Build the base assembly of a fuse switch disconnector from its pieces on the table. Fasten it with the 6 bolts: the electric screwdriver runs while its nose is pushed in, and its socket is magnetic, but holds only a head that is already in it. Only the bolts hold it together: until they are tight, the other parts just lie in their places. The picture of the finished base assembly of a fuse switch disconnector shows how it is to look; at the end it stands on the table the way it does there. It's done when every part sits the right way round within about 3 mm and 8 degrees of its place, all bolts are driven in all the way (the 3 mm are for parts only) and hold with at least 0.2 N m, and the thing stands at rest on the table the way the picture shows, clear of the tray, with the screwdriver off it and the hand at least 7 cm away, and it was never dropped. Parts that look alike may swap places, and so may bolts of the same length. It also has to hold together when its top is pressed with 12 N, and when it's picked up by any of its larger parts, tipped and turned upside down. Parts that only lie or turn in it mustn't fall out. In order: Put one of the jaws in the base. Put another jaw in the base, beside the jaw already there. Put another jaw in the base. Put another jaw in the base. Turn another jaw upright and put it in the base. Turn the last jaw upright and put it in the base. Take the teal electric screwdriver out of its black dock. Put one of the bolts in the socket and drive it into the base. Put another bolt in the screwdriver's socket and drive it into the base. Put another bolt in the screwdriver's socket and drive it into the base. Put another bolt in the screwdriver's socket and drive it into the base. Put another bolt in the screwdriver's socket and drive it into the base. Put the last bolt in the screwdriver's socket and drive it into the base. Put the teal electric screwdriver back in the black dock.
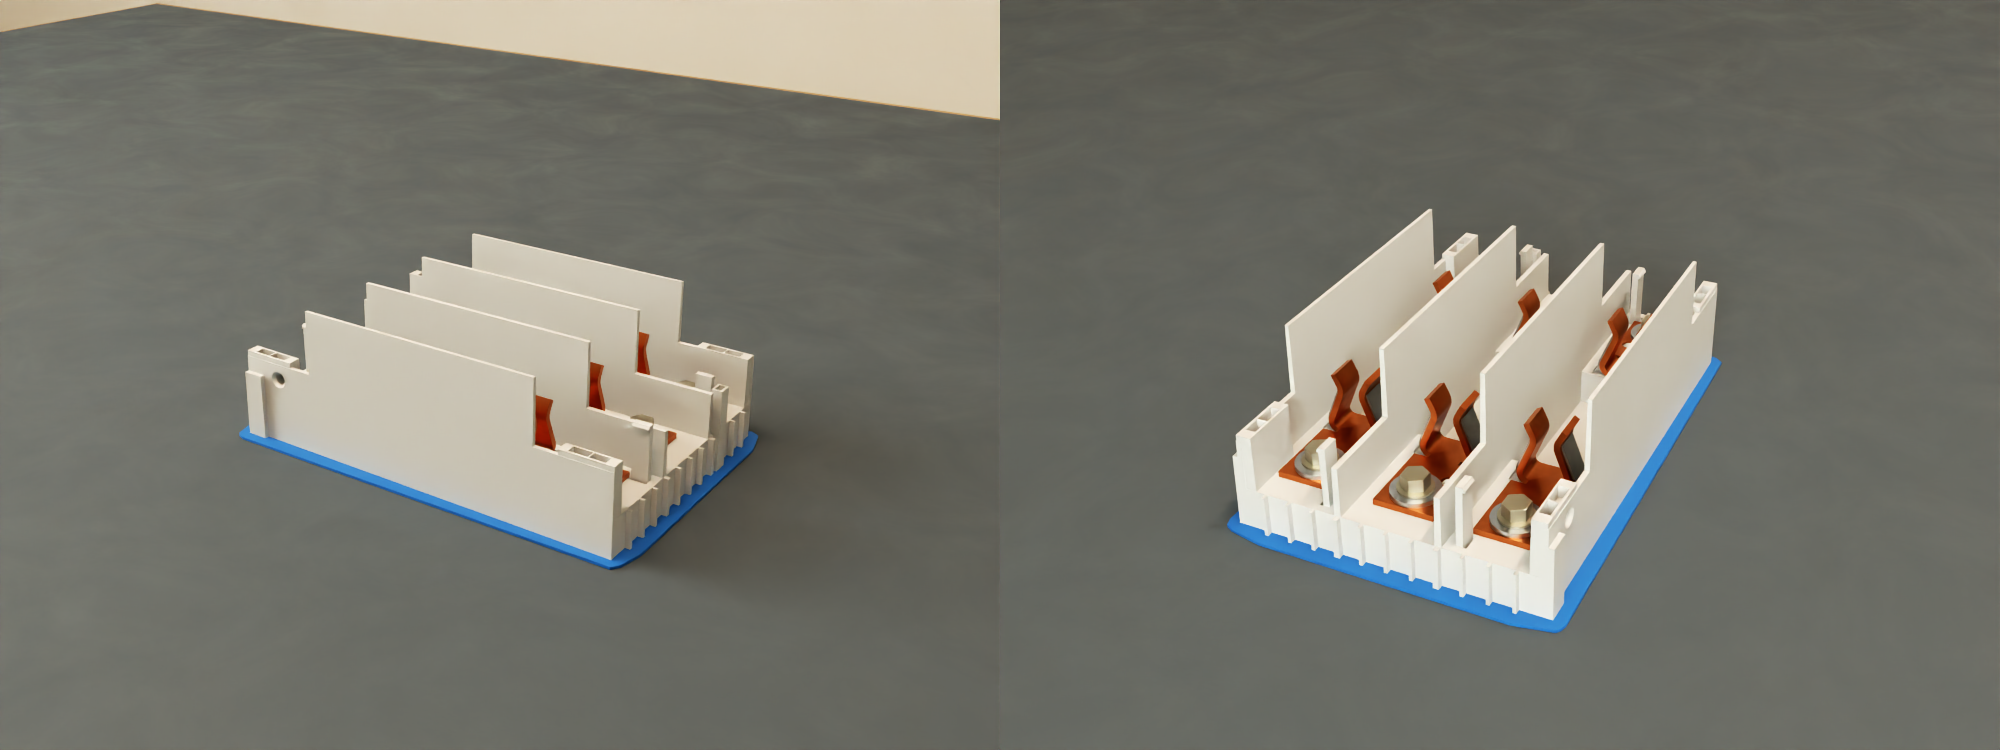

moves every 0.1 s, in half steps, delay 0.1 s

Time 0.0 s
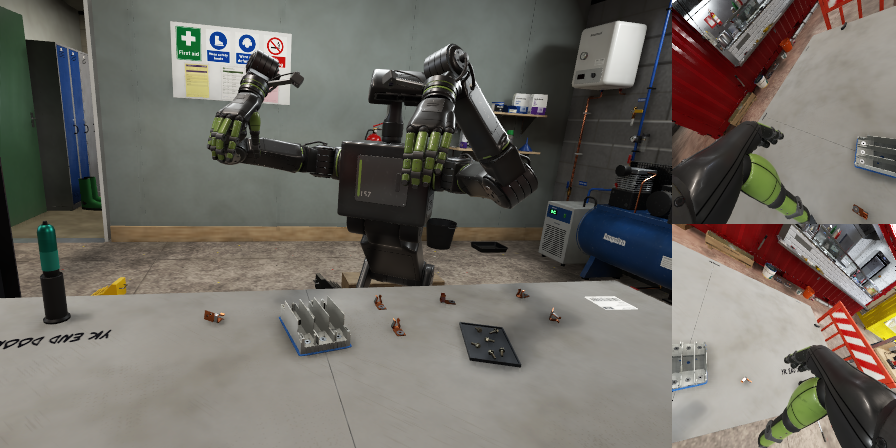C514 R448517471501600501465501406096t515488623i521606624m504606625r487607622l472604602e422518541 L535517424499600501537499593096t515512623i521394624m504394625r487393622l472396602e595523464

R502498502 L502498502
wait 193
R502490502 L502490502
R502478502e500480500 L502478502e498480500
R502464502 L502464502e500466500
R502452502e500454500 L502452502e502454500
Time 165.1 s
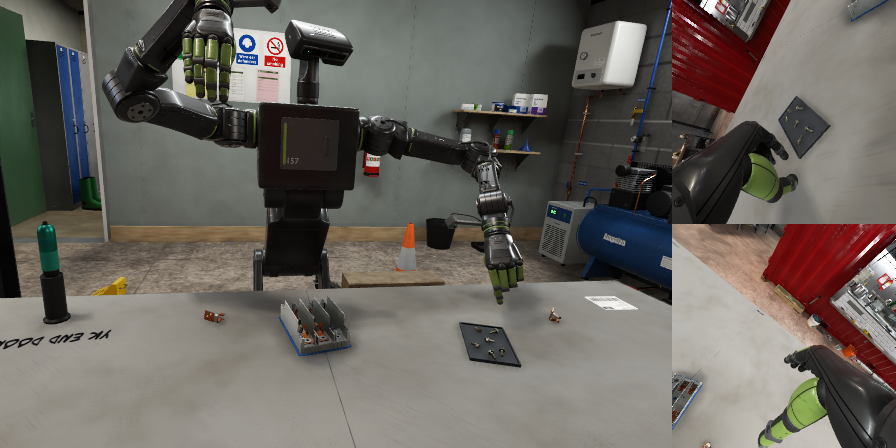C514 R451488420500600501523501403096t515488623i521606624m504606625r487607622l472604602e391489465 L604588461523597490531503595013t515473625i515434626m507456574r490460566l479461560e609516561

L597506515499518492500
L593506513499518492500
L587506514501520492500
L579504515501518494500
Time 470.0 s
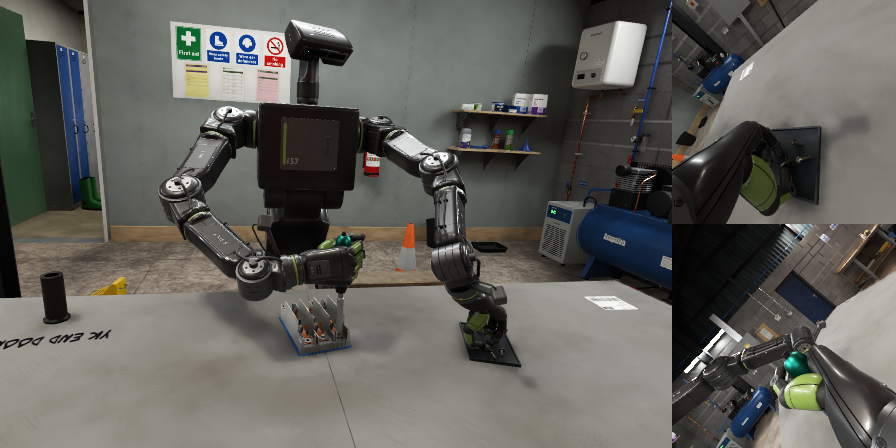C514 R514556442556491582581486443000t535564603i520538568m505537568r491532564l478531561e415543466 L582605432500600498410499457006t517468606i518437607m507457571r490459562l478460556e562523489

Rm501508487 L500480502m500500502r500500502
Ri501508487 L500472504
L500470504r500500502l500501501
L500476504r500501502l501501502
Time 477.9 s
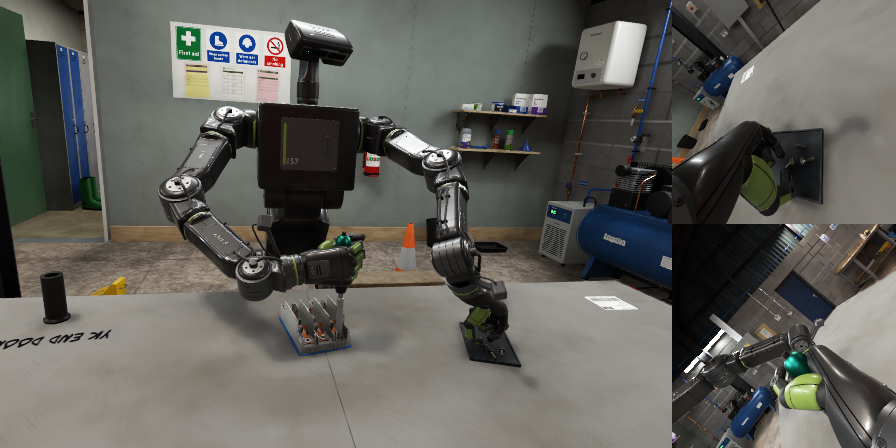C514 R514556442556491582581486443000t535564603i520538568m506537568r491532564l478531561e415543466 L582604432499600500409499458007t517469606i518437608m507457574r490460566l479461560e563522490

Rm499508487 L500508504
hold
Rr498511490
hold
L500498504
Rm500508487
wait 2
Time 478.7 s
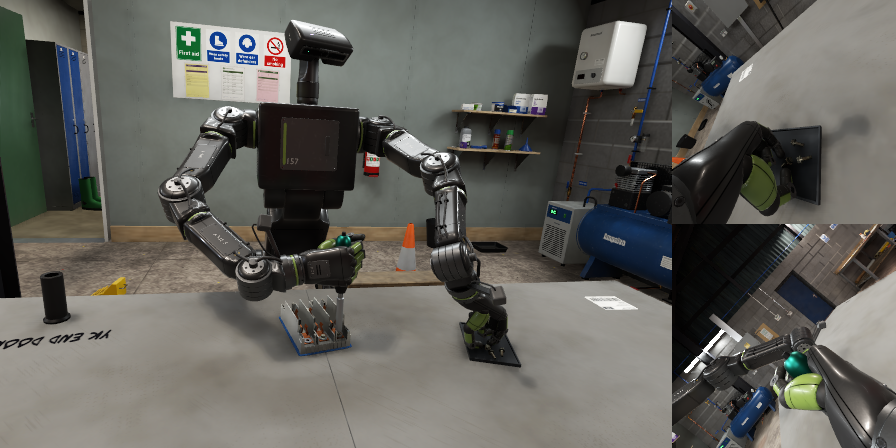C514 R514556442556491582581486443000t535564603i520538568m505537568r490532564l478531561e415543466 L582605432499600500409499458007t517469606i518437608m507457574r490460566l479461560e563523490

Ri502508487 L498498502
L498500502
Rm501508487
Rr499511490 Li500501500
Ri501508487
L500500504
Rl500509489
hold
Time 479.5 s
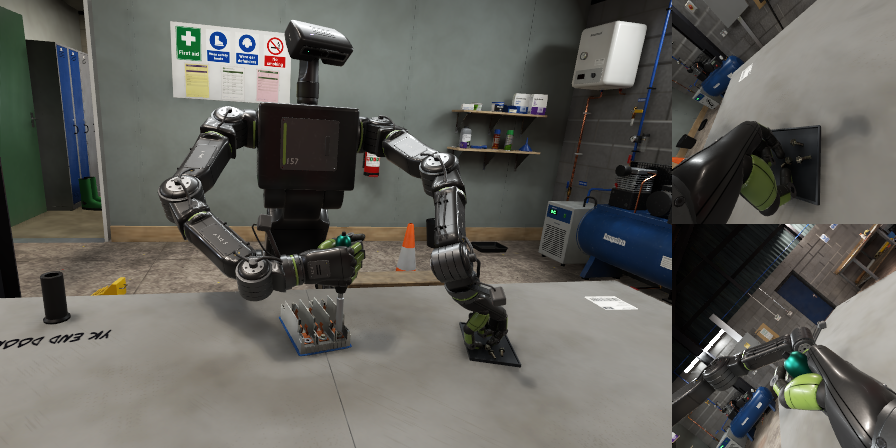C514 R514556442556491582581486443000t535564603i520538568m506537568r491532564l478531561e415543466 L582606432500600499409499458006t517469606i518438608m507457574r490460566l479461560e563524490

Lt501499500i500501500e498516504
hold
Rm500508487 L500500504t501496499i501504499m500500498r500499498l500500498
Lt501494497i501505498m500500497r500500497l500500497
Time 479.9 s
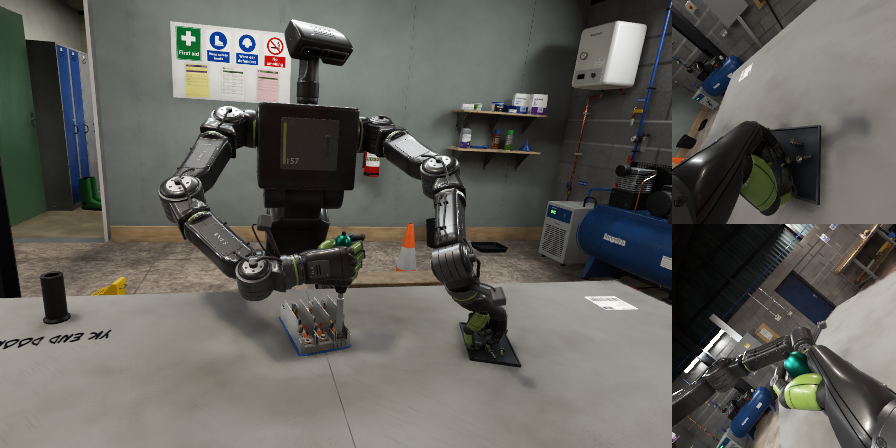C514 R514556442556491582581486443000t535564603i520538568m506537568r491532564l478531561e415543466 L582606432499600500409499458004t518467606i518440607m507457574r490460566l479461559e563525490

Lt500494497i501505498m500500497r500500497
Lt500498499i500502499m500500497r500500497l501500497
Lt500498500i500502500m500500497r500500497
Rr499511489 Lt500498500i500502500m500500497r500500497l501499498
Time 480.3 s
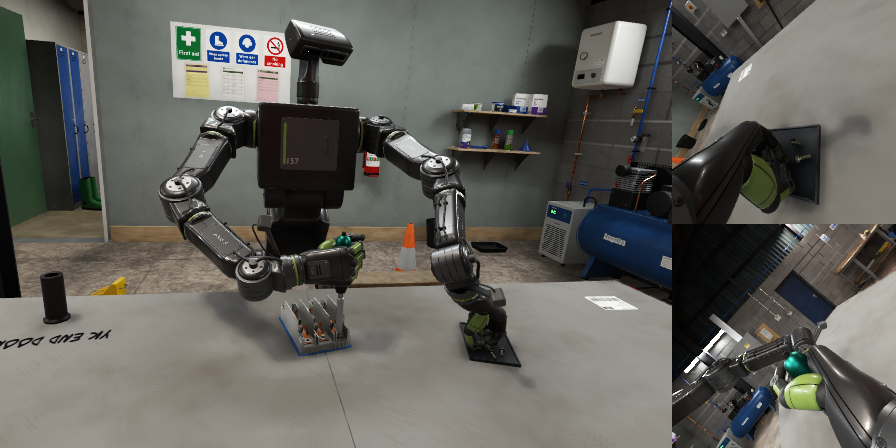C514 R514556442556491582581486443000t535564603i520538568m506537568r491532564l478531561e415543466 L582606432499600500409499458000t518462604i519444605m507457570r490460562l479461556e563526490

Lt500497500i500503500m500500497r500500497l500500498
Rm499508487 Lt500497499m500500497l500500498
Lt500496499i501503499m500500497r500499497l500500498
Li501504499m500500497l500499498
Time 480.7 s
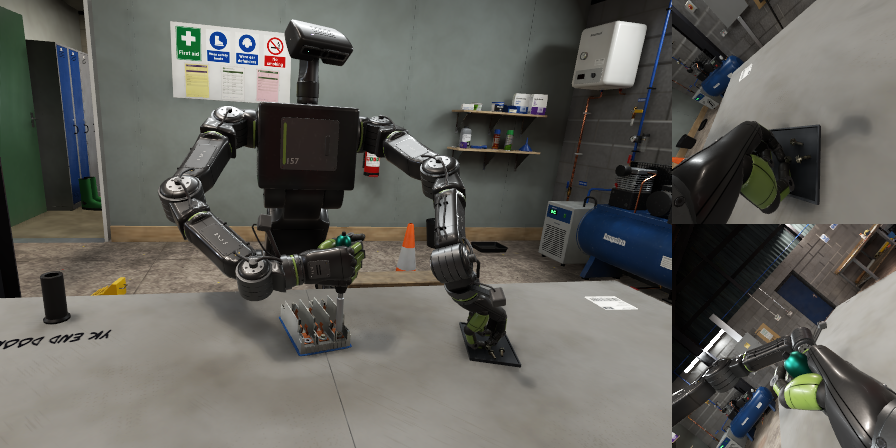C514 R514556442556491582581486443000t535564603i520538568m505537568r491532564l478531561e415543466 L582606432499600500409499458000t518461605i519445606m507456566r490460559l479460553e563525490

hold
Lt500496499m500499498r499499499l500499499
Ri500508487 Li500504498l500499499
Rm500508487 Lt500495498m500499499r500499499
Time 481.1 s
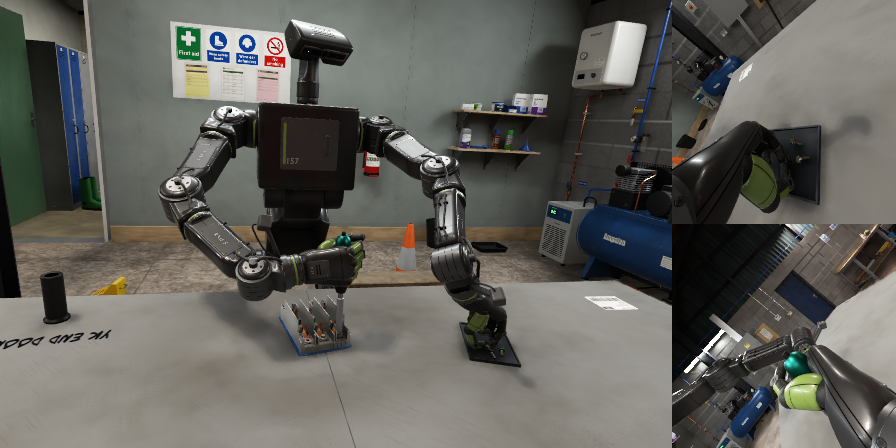C514 R514556442556491582581486443000t535564603i520538568m505537568r491532564l478531561e415543466 L582606432499600499409499458000t518461605i519445607m507456563r490459557l478459551e563525490

Li500505498r500499499
Li501505498r500498499
hold
Ri501508487
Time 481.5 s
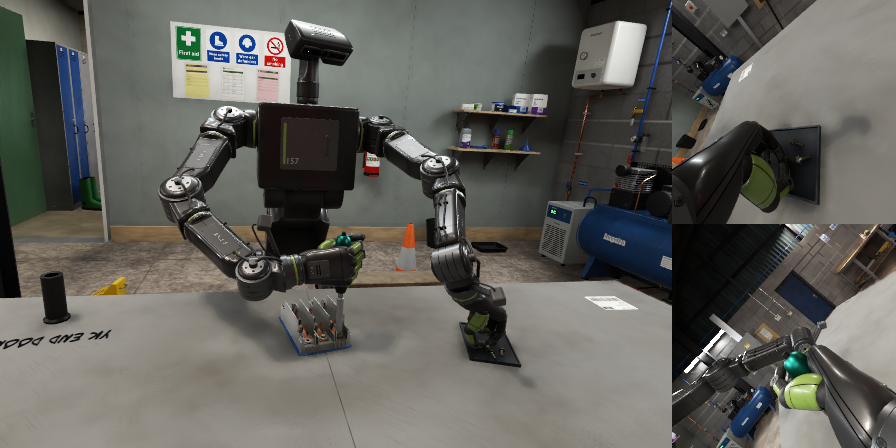C514 R514556442556491582581486443000t535564603i520538568m505537568r491532564l478531561e415543466 L582606432500600499409499458000t518460605i519446607m507455563r490457556l478458551e563525490

Rm501508486l500509488
hold
hold
hold
Rr499511490
hold
Ri502508487m500508487
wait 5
L498494504
L500488504
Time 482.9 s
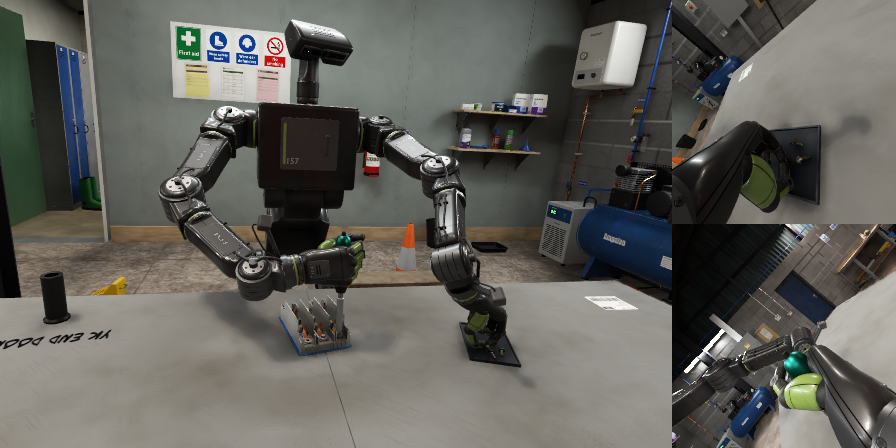C514 R514556442556491582581486443000t535564603i520538568m506537568r491532564l478531561e415543466 L582606432499600499409499458000t518460605i519446607m507455563r490457556l478458551e563525490

Ri501508487r498511490 L502480502t501496498i501505497
L500474502
L498474502
L498482504
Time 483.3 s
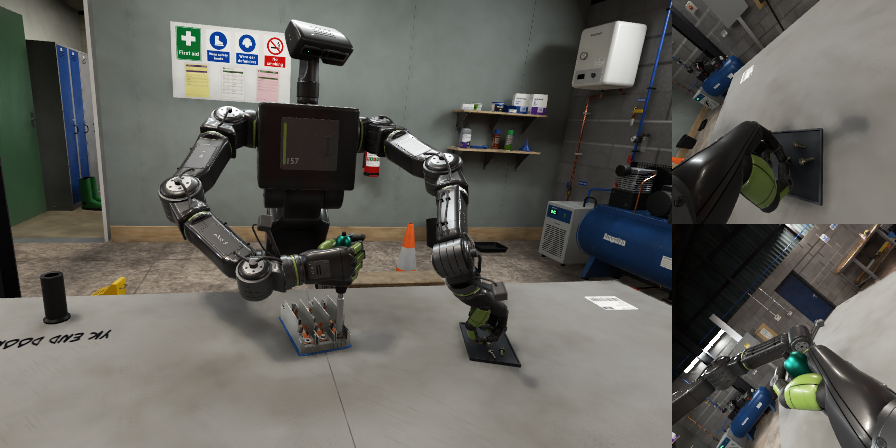C514 R514556442556491582581486443000t535564603i520538568m506537568r491532564l478531561e415543466 L582603432499600499409499458000t518460605i519446607m507455563r490457556l478458551e565523491

L500490502i501505497
hold
hold
hold
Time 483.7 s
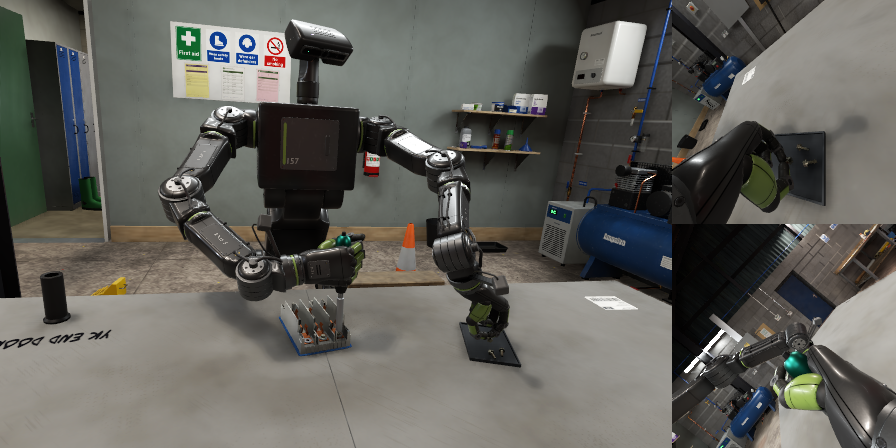C514 R514556442556491582581486443000t535564603i520538568m506537568r491532564l478531561e415543466 L582601432499600500409499458000t518460605i519446607m507455563r490457556l478458551e566522491

Rm499508487
Ri500508486
hold
Rm500508487 L498492504t502491496i502510494m500500501r500501501l500500501
Rr499511489 L500486504t502484491i503515489
L500472504t503482489i504516488
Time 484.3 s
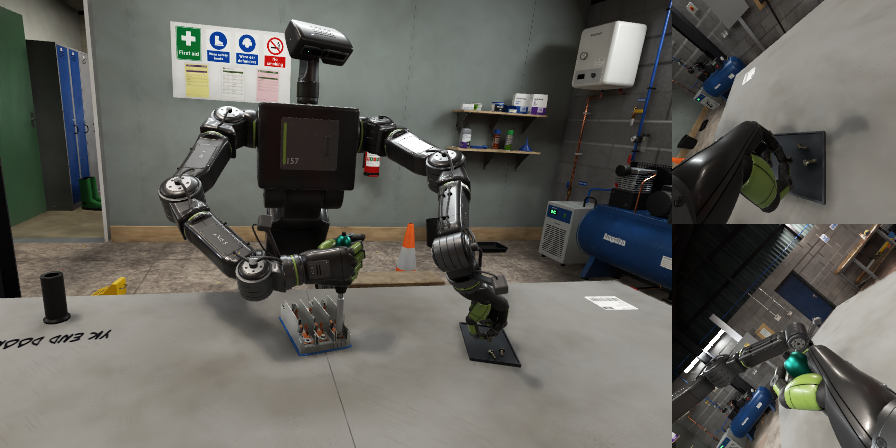C514 R514556442556491582581486443000t535564603i520538568m505537568r490532564l478531561e415543466 L582599432499600500409499458000t518460605i519446607m507455563r490458557l478458552e567521491

Ri501508487 L500454504i504517488r500499499
L501442508498500498500i504517487m500500499l500500499
L507434517
L515442534e546458524
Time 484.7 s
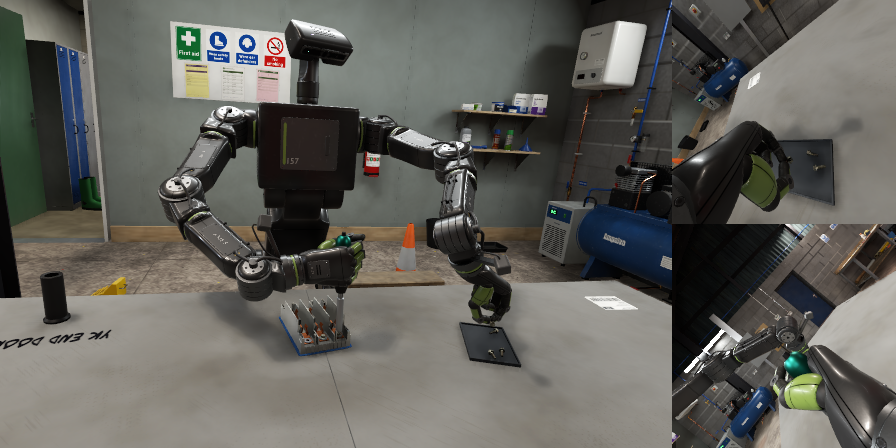C514 R514556442556491582581486443000t535564603i520538568m505537568r491532564l478531561e415543466 L582590433500600499409500458000t519459605i519446607m507455563r490457556l478458551e570516492

Rr499511490e504498498 L525458553
L532476567500502502500
L534484569496504504500
Ri502508487m501508487 L522496564491510509500
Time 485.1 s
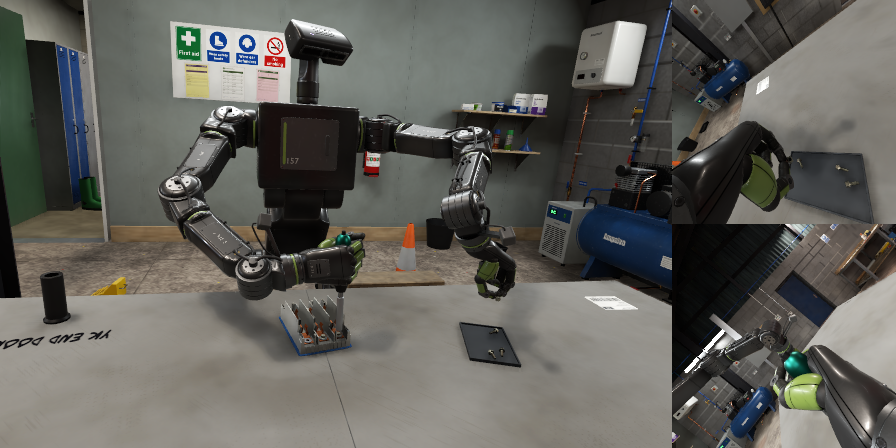C514 R514556442556491582581486443000t535564603i520538568m505537568r491532564l478531561e415543466 L589582446499600497409498460000t519459605i519446607m507455563r490457556l478458551e587507504

L503494551483520514500
L485494535474528520500
L470494521468532525500
R498490502 L463494513465536527500
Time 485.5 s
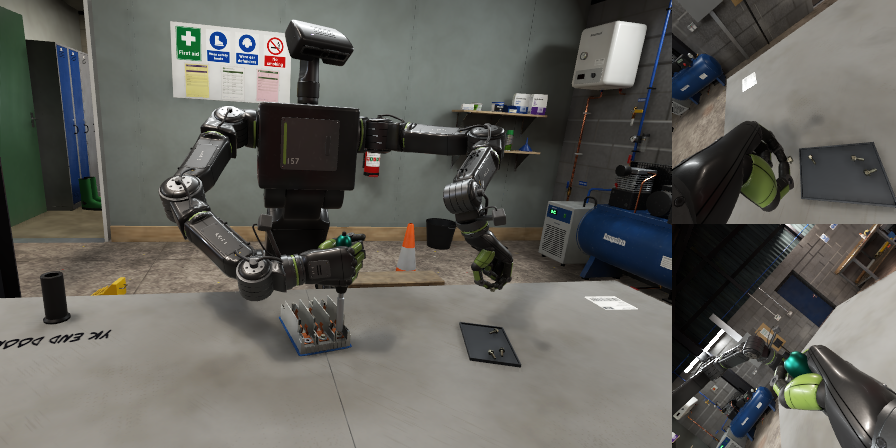C514 R514556442556491582581486443000t535564603i520538568m506537568r491532564l478531561e415543466 L587582453486598483404482476000t519459605i519446607m507455563r490457556l478458551e597505517

R498482504i501508487 L461494510463540529500
R498468504m500508488 L461494510463540529500
R498450504 L461494510463538529500
R503438510 L461496508463538529500t502483489
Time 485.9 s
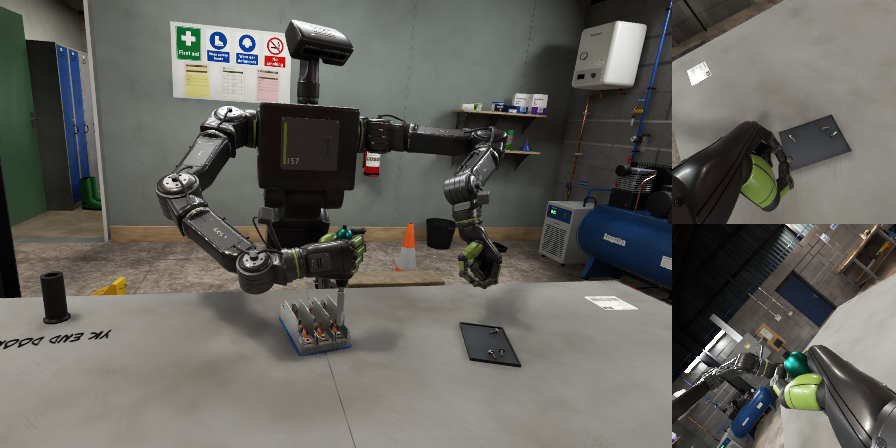C514 R514551442556491582581486443000t535564603i520538568m506537568r491532564l478531561e414542465 L578581454460585466409461511000t519459605i519446607m507455563r490457556l478458551e606507536

R512436519 L461496508463540529500
R527440531 L461498507463540529500
R544446544 L461500505463538529500
R544456544 L467500505468532525500
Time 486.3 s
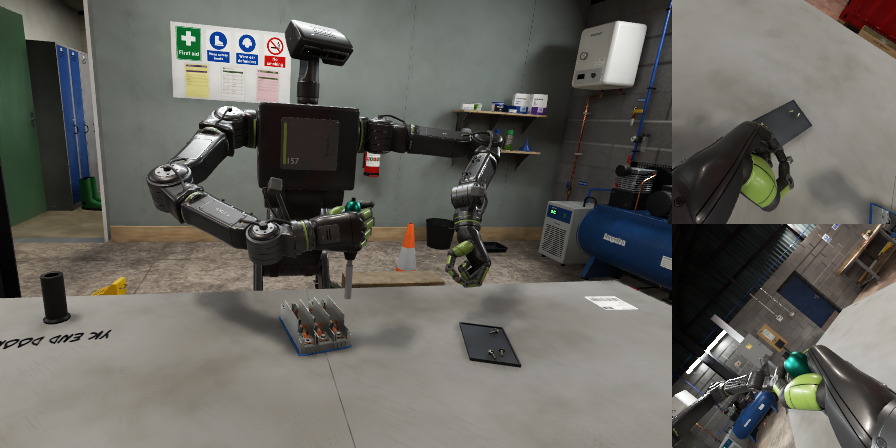C514 R520537449556491582581486443000t535564603i520538568m506537568r491532564l478531561e411536463 L567580455430560462430451552000t519459605i519446607m507455563r490457556l478458551e609510552

R531472533 L480498504476522516500
R518480524 L486498503485516511500
R514482521 L486500501489514509500
R516482520m499508488 L484498501489512509500
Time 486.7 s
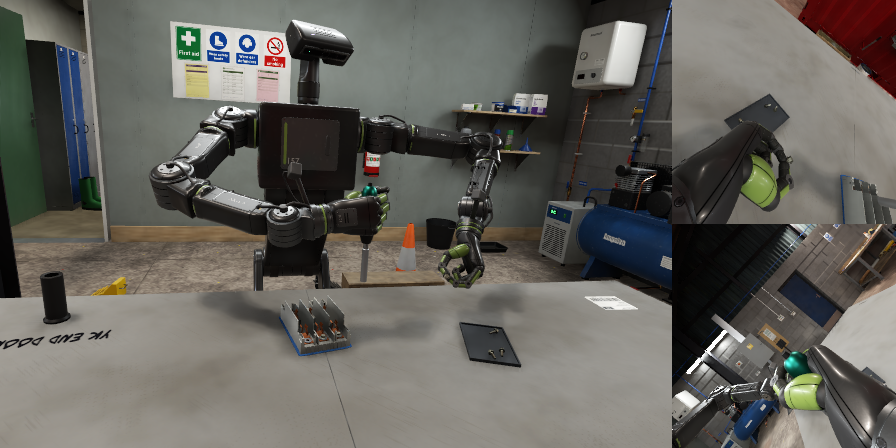C514 R526533454556491582581486443000t535564603i520538568m506537568r491532564l478531561e412535463 L564579456420548465442453567000t519459605i519446607m507455563r490457556l478458551e609511554

R518482520 L484498503487512509500
R518480522 L484498503487512509500
R520480526 L484498501487514511500
R522480526i500508487 L480498502485516511500
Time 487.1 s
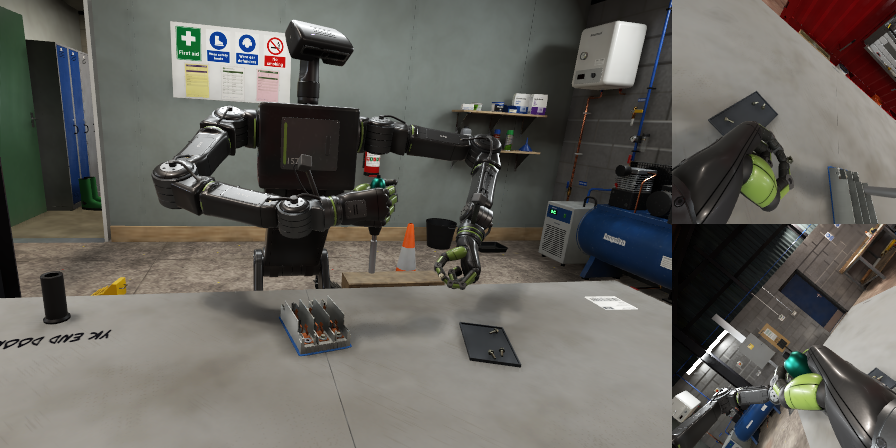C514 R530529458556491582581486443000t535564603i520538568m505537568r491532564l478531561e414534462 L561579455414539468452456576000t519459605i519446607m507455563r490457556l478458551e609513554

R524480528e515482493 L480496502483516510500
R522478526 L480494502483516510500
R525474530i501508487m500508487 L476496502481520514500
R537470539500502502500e527482490 L466498499472530522500
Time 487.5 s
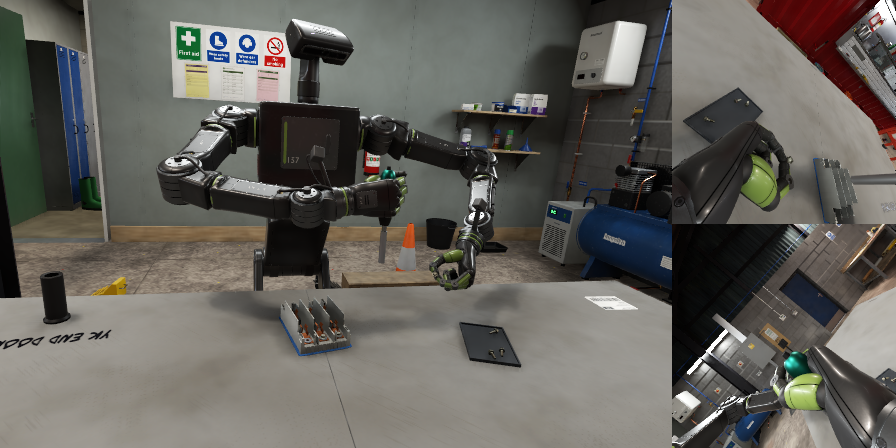C514 R536525465556491582581486443000t535564603i520538568m505537568r491532564l478531561e418531461 L556578456406526477468463587000t518459605i519446607m507455563r490457556l478458551e607525556

R540468542l501509487 L460496498465536527500e463606489
R529476531e525482492 L458494500461538529500e447616481
R514484519498500500500m501508488 L458494502463536527500e436608470
R503492508 L456490502466534525500e435590462
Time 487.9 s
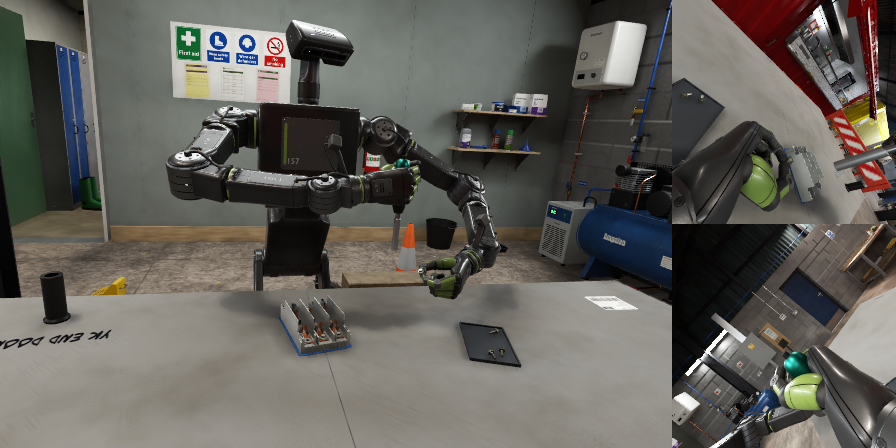C514 R543520471556491582581487443000t535564603i520538568m505537568r491532564l479531561e422529459 L548577456400506497496482598000t518459606i519446607m507455563r490457556l478458551e600543554

Rl500509488 L453486506474528520500e443568463
L453478506483520514500e458546476
L459472506489512509500i504518486e471530489
L467472507494506503500e482520500
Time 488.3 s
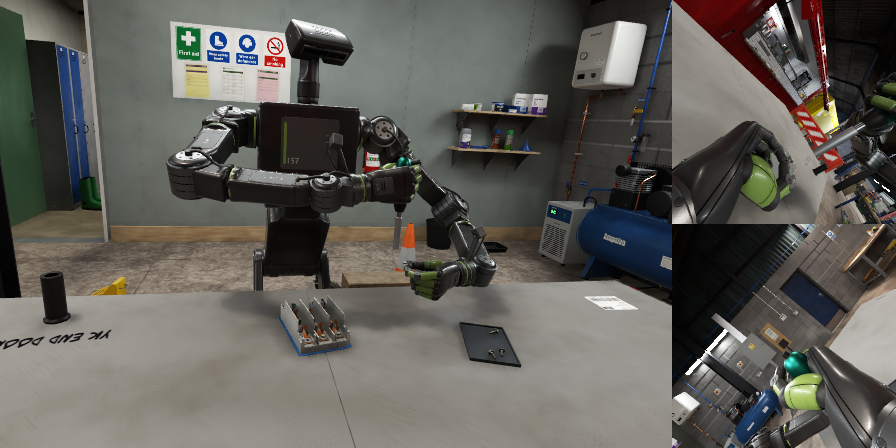C514 R544520471556491582581486443000t535564603i520538568m506537568r491532564l479531561e423528459 L539573457401493515515500599000t518459606i519446607m507455563r490457556l478458551e588558548

L477474506
R498496502 L484482503e492510503
L492490499
Rm500508487 L494496501
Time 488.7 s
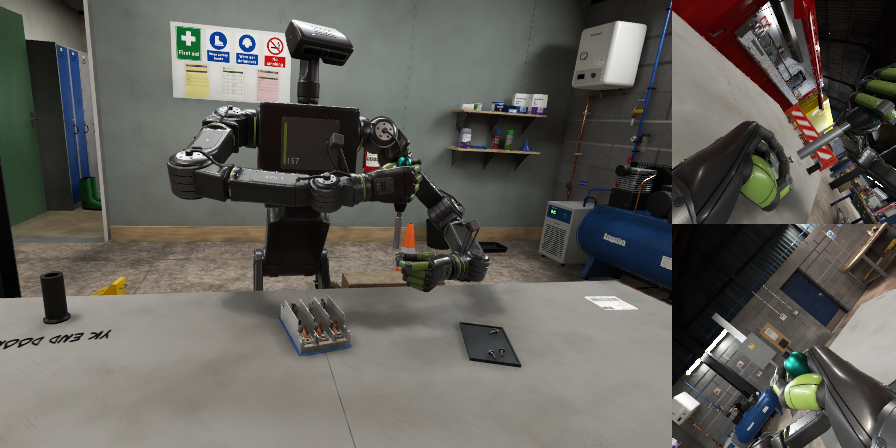C514 R544520472556491582581486443000t535564603i520538568m506537568r491532564l479531561e423528459 L534569458402493517517502599000t518459606i519446607m507455563r490457556l478458551e586561548

Ri502508487
L498498502
hold
hold
Rm499508488
Ri501508487
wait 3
Rl499509489
hold
Rm500508487
hold
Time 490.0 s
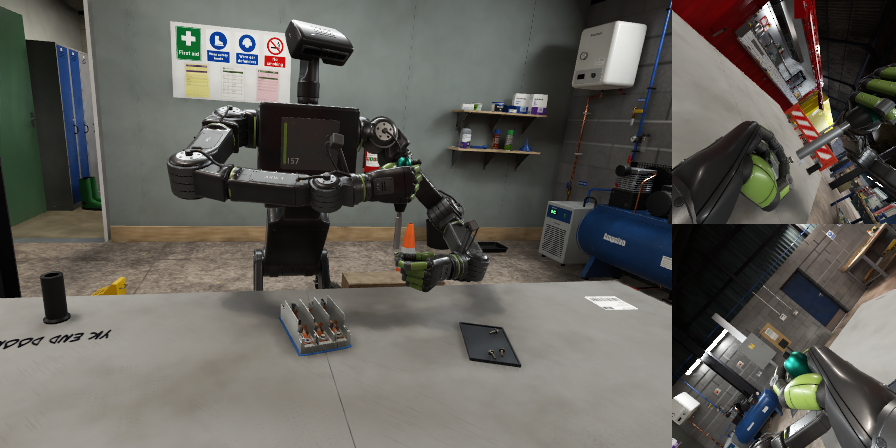C514 R544520471556491582581486443000t535564603i520538568m505537568r491532564l478531561e423528459 L534569458402493517517502599000t518459606i519446607m507455563r490457556l478458551e585561548

hold
hold
Rl500509488 Lt502483490
Rm501508488l499511487
hold
Ri501508488 Lt502483489
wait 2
Rr498511490
hold
L498498502500496500500
Rm500508487l500511487 L498498502500490500500e492510517
Ri500508487 L498496504500480500500e487518537
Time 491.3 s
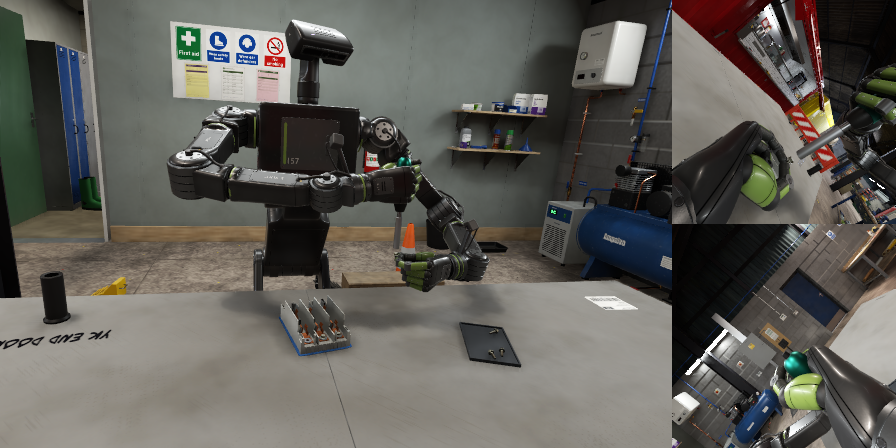C514 R544520471556491582581486443000t535564603i520538568m506537568r490532564l478531561e423528459 L534569458401493515515502599000t518459606i519446607m507455563r490457556l478458551e585561549

L497496506500468498500
Rr499511490 L497496508500458498500
L497496506500450500500
L497496506500450500500
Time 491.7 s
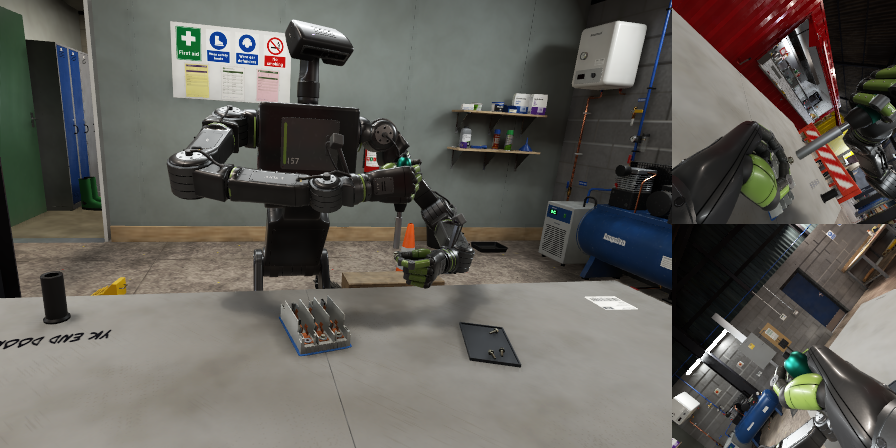C514 R544520472556491582581486443000t535564603i520538568m506537568r491532564l478531561e423528459 L535569457402494484484501599000t518459606i519446607m507455563r490457556l478458551e582565565

Ri501508487 L496496504500454500500
L496498502500464500500
L496498502500476500500
Rm499508488 L498496502500488500500
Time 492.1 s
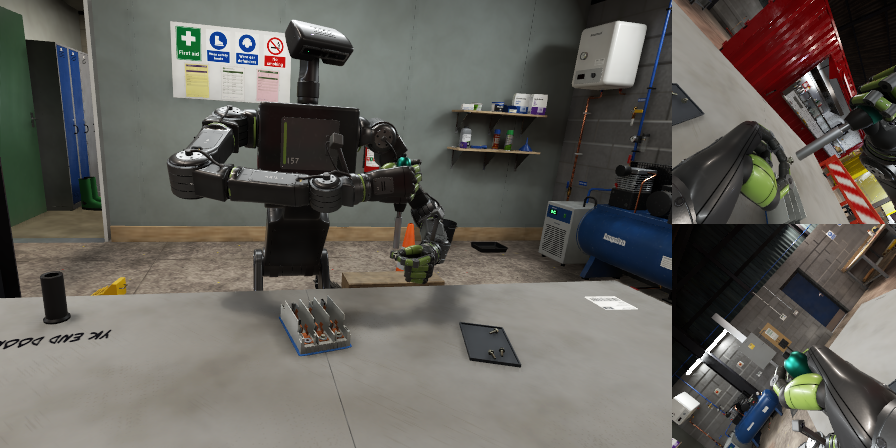C514 R544520472556491582581486443000t535564603i520538568m506537568r491532564l478531561e423528459 L535569457409494460459501591000t518459606i519446607m507455563r490457556l478458551e577568573

Li504518485
L498498502500498500500
hold
hold
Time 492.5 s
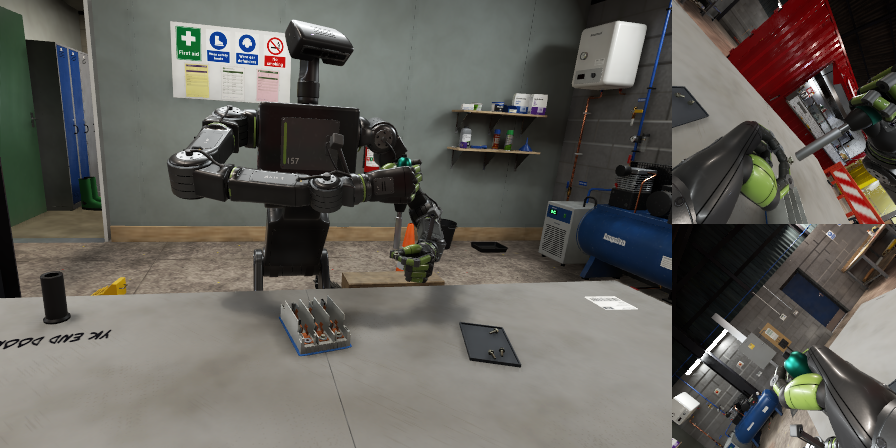C514 R544520471556491582581486443000t535564603i520538568m505537568r491532564l478531561e423528459 L535569457410494456456501590000t518459606i519446607m507455563r490457556l478458551e576568575

Ri502508487m500508487l499511488
hold
hold
hold
hold
Rm501508488
hold
hold
hold
Ri501508487
hold
Rl499511487
hold
Rm500508487
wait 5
Ri500508487
Rm499508488 L496494502
L496490502
L496488502
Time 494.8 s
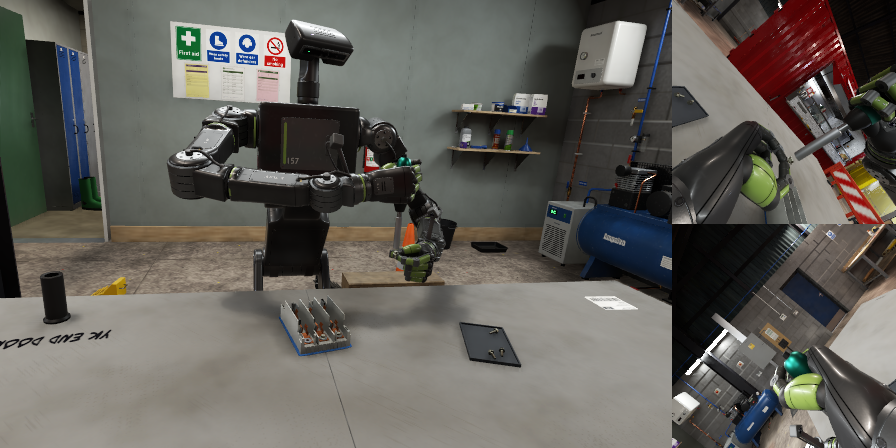C514 R544520472556491582581486443000t535564603i520538568m505537568r491532564l478531561e423528459 L535568457410494456456501590000t518459606i519446607m507455563r490457556l478458551e576568575

L496490500
Ri501508487 L496490500t502484490
hold
Rm500508487 L498494502
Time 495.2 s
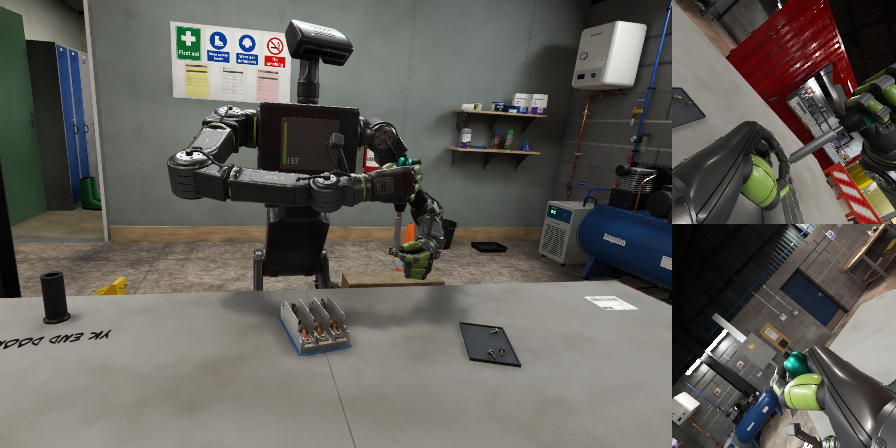C514 R544520472556491582581486443000t535564603i520538568m505537568r491532564l478531561e423528459 L534566457410494456456501590000t518459606i519446607m507455563r490457556l478458551e577567575

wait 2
Rm501508488
Ri502508487r499511490
hold
L498496502
L500494502
hold
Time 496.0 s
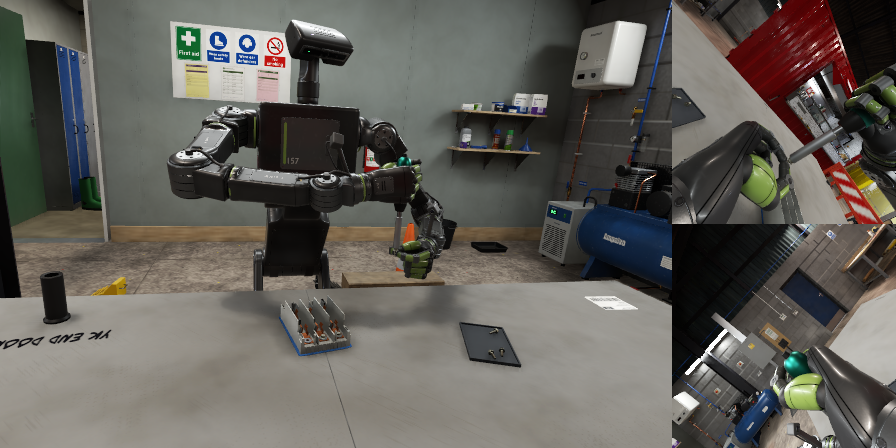C514 R544520472556492582581486443000t535564603i520538568m506537568r491532564l478531561e423528459 L534566457410494456456501590000t518459606i519446607m507455563r490457556l478458551e577567575

L500496504498504500500
L498496502498516500500
L498496500500528500500
Ri501508487m500508487 L500494498500534500500
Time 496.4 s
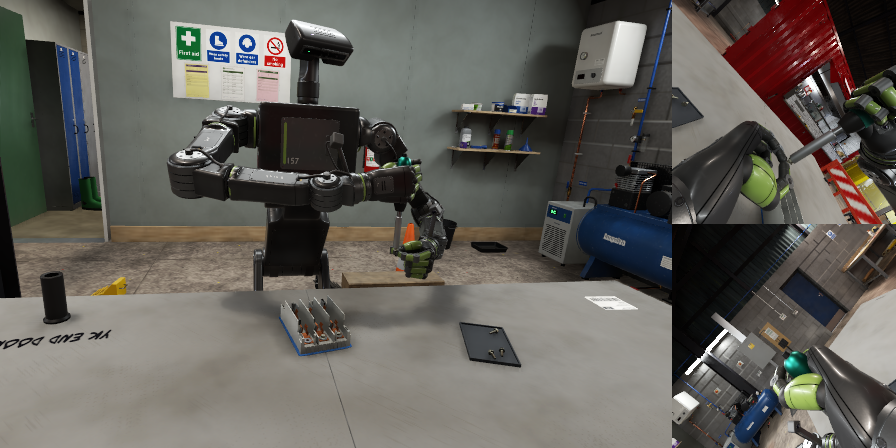C514 R544520472557492582581486443000t535564603i520538568m506537568r491532564l478531561e423528459 L534566457407494463463502593000t518459606i519446607m507455563r490457556l478458551e579566572

L500496498500534498500
L498496500500534498500
L498496500500534500500e519486449
Rm499508488 L498496500500534500500
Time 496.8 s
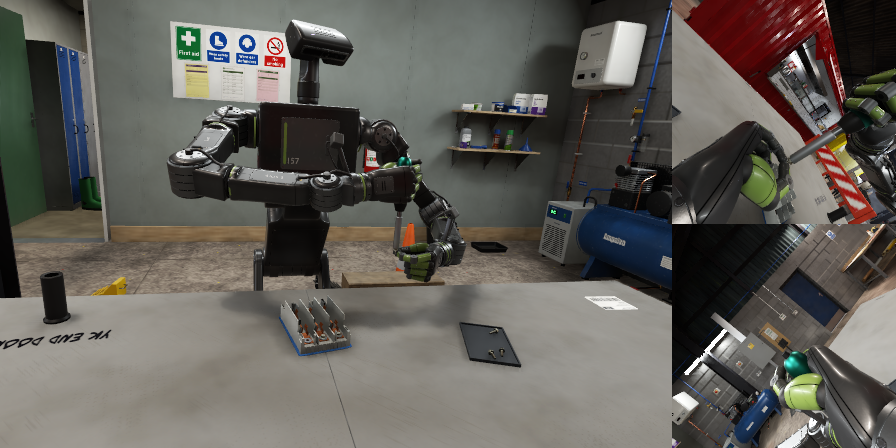C514 R544520472557492582581487443000t535564603i520538568m506537568r491532564l478531561e423528459 L534566457401494485485502599000t518459606i519446607m507455563r490457556l478458551e583564564

L498496500500534498500
L498498498500534498500
Ri500508487 L498498498500534500500
L498498498500534500500
